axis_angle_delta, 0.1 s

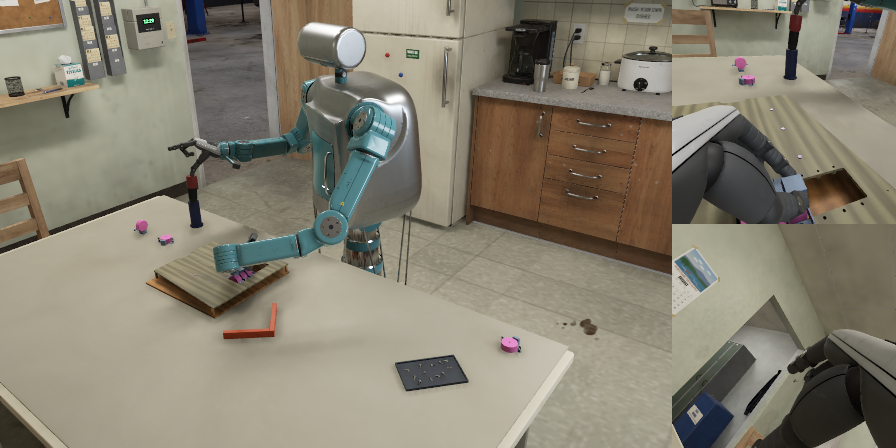R 537 -329 257, 88 0 -48, 48 -1 88, 74, tips 15 -14 120, 15 105 124, 6 44 74. L 438 136 60, -59 -37 -72, -51 86 -3, 6, tips 16 -31 124, 16 -59 126, 7 -44 66. Base. Camera 687 1640 899, -31 -85 -43, -94 35 -3

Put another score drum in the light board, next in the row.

right position: 0.0 0.0 0.0; gripper: 7.6; thumb: 0.1 -0.2 0.0; index: 0.0 0.0 0.1; middle: 0.0 0.0 0.0
left position: 0.0 0.0 0.0; rotation: -0.66 0.75 0.00 0.8; gripper: 0.0; thumb: 0.0 -0.4 -0.1; index: 0.1 0.5 -0.1; middle: 0.0 0.0 0.0
base: 0.0 0.0 0.0
